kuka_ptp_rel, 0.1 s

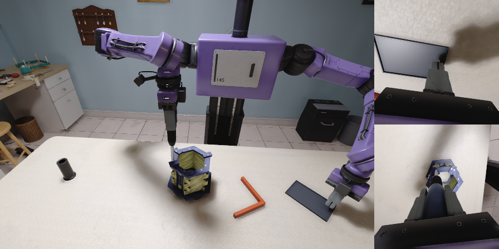R joints 115 59 77 118 70 111 108, 433 -209 313, 0 2 -100, -100 -7 0, 34. L joints 50 77 102 106 -85 -70 6, 443 366 37, 10 -10 -99, 69 73 0, 2. Torso joints 781. Base. Camera 889 -95 620, -82 -12 -56, -15 99 1

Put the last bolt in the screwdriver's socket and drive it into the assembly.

R: PTP_REL {A1 -0.16, A2 -0.10, A3 -0.08, A4 -0.15, A5 -0.03, A6 -0.19, A7 0.03}
R: GRIP(24.6)
L: PTP_REL {A1 0.02, A2 -0.08, A3 0.00, A4 -0.09, A5 0.03, A6 -0.05, A7 0.00}
L: GRIP(3.4)
